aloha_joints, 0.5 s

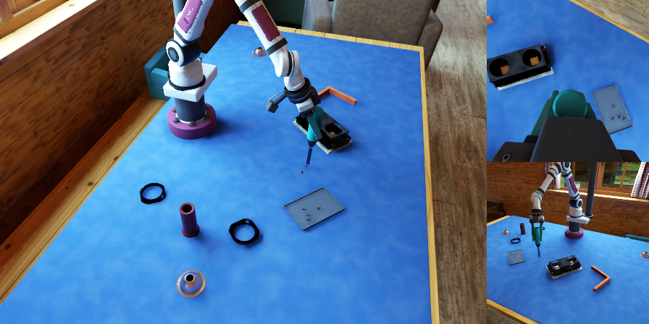R joints 21 24 111 27 38 -86, 439 -85 157, 39 20 -90, 44 -90 0, 33. Camera 486 -901 814, -22 67 -71, 95 31 0
[0.368, 0.419, 1.936, 0.475, 0.658, -1.506, 0.42]

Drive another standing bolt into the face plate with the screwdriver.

[0.374, 0.431, 1.948, 0.506, 0.638, -1.536, 0.00]
